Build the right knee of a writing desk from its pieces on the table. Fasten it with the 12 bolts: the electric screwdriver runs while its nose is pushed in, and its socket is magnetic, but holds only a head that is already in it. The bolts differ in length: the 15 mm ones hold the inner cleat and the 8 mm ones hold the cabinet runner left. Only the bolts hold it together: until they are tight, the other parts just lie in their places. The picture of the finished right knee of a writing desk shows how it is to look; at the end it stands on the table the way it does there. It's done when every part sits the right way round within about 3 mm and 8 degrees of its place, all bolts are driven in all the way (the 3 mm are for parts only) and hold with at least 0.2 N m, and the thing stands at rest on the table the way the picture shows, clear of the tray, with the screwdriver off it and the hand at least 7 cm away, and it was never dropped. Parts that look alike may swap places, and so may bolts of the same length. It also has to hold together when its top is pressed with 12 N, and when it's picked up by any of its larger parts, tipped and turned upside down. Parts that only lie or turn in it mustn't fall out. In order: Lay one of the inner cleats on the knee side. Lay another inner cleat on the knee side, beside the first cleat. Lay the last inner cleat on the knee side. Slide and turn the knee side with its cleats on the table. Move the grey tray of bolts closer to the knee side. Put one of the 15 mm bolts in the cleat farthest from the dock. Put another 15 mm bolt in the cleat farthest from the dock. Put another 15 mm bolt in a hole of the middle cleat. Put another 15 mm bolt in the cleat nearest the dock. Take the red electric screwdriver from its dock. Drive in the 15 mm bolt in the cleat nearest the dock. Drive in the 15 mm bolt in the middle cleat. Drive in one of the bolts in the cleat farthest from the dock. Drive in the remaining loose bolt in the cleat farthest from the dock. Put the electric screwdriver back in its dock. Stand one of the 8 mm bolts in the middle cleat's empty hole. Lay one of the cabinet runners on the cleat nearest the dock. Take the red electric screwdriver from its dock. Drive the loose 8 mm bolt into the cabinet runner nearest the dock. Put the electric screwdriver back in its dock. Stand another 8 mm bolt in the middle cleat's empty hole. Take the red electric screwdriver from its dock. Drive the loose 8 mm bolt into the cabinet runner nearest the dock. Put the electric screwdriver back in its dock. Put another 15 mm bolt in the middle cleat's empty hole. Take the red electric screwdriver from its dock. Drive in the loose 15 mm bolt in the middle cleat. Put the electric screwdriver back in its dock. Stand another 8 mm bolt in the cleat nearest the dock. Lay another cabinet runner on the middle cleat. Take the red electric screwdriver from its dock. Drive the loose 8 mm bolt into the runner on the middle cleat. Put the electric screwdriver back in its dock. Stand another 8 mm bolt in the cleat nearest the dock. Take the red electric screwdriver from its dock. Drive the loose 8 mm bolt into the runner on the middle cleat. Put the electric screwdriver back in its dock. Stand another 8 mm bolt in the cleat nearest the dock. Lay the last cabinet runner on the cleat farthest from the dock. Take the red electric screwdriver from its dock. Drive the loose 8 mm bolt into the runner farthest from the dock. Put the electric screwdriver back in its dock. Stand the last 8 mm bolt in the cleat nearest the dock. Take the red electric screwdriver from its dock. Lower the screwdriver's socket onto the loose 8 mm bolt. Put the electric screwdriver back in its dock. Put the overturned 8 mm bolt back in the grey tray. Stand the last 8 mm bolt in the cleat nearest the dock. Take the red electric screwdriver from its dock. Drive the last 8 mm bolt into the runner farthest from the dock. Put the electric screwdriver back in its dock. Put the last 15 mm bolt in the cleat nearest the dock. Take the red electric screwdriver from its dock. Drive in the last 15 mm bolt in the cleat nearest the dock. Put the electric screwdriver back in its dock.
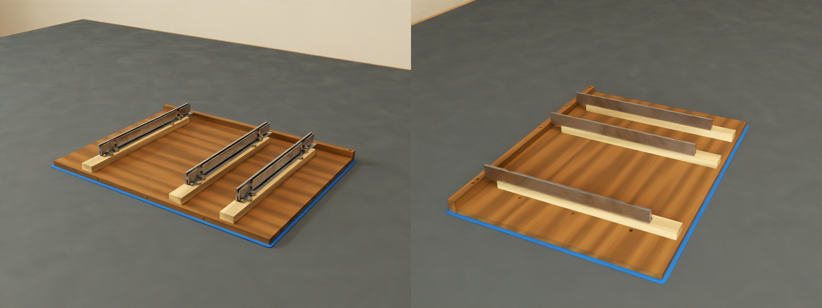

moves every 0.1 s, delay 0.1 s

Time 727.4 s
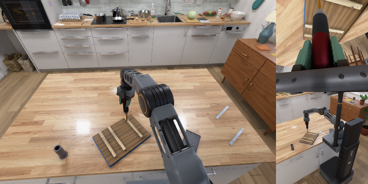C543 R479657392488597477589501455035e514581328

R500502499
hold
R500502499
R500503500
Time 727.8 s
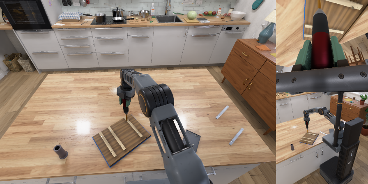C543 R479657392488597478589501455035e514581328

hold
R501503500
hold
hold
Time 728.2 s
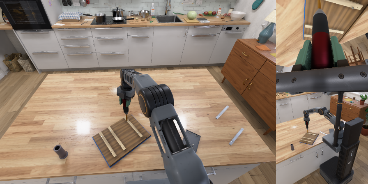C543 R479657392488597477589501455035e514581329

hold
hold
hold
R501503500
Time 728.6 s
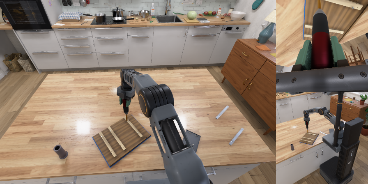C543 R479657392488597477589501455035e514581329

hold
R500504499
hold
R500503500
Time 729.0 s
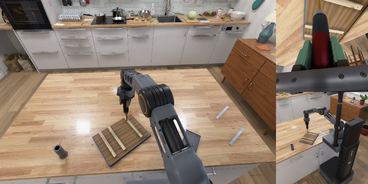C543 R479657392488597477589501455035e514582329

hold
hold
R500503500
hold
